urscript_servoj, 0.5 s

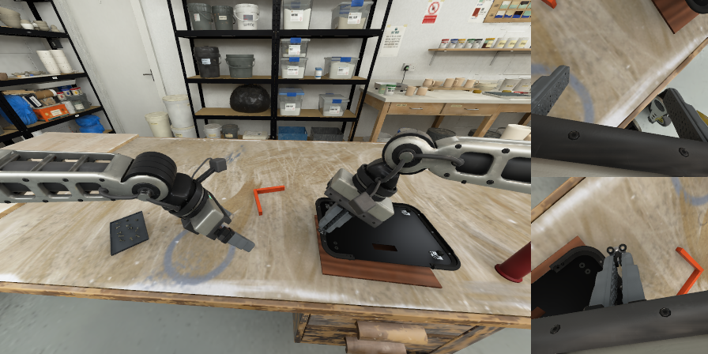R joints 102 37 -103 105 -72 61 -105, 430 -46 163, 1 41 -91, 20 89 40, 8. L joints 104 70 -110 135 -100 49 27, 380 155 149, 34 -44 -83, -68 -73 11, 110. Torso joints 347. Base. Head 14 34. Camera 126 21 479, 80 20 -56, 24 -97 0
servoj([1.7830, 0.6425, -1.7908, 1.8304, -1.2551, 1.0567, -1.8295]) # right
rq_move(237) # right
servoj([1.8173, 1.2212, -1.9195, 2.3561, -1.7425, 0.8543, 0.4746]) # left
rq_move(0) # left
set_torso([0.347])
set_base([0.000, 0.000, 0.0000])
set_head([0.2450, 0.5946])

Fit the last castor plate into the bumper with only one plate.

servoj([1.8572, 0.6115, -1.8793, 1.8717, -1.3817, 1.0756, -1.3828]) # right
rq_move(243) # right
servoj([1.8415, 1.2359, -1.9196, 2.2427, -1.6241, 1.1342, 0.5575]) # left
set_base([0.000, 0.000, -0.0001])
